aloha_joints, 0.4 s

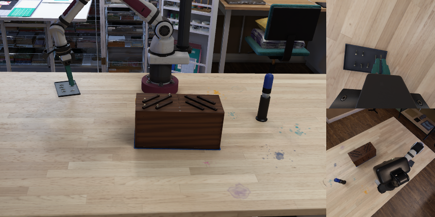R joints 84 44 94 -14 60 148, 48 -394 54, 0 17 -99, 93 36 7, 6. Camera 1669 -161 808, -87 9 -48, 8 100 4
[1.463, 0.774, 1.644, -0.247, 1.048, 2.576, 0.07]

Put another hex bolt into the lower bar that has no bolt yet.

[1.331, 0.669, 1.705, -0.108, 1.210, 2.222, 0.00]
